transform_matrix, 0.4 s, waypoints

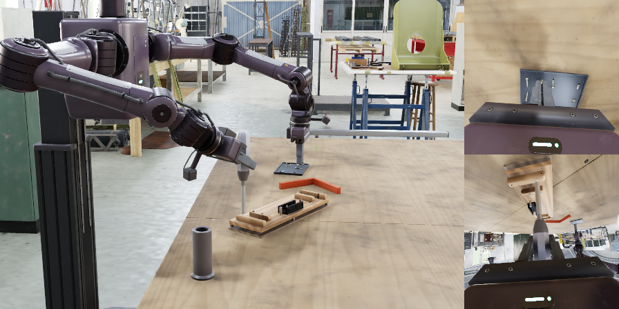R 451 -281 930, 55 65 -52, -76 65 0, 29. L 588 350 789, 0 0 -100, -18 -98 0, 2. Base. Camera 560 -1653 1265, -10 97 -22, 99 10 0
right matrix: -0.337 -0.764 0.550 0.451 -0.398 0.646 0.652 -0.281 -0.853 0.001 -0.521 0.930; gripper: 0.029
left matrix: 0.985 -0.175 0.003 0.588 -0.175 -0.985 -0.003 0.350 0.004 0.002 -1.000 0.789; gripper: 0.002
base: 0.000 0.000 0.000

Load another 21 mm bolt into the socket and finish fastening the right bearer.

right matrix: -0.338 -0.763 0.551 0.449 -0.399 0.647 0.650 -0.282 -0.852 0.000 -0.523 0.923; gripper: 0.000
left matrix: 0.938 -0.311 0.153 0.578 -0.277 -0.939 -0.205 0.290 0.208 0.150 -0.967 0.823; gripper: 0.000
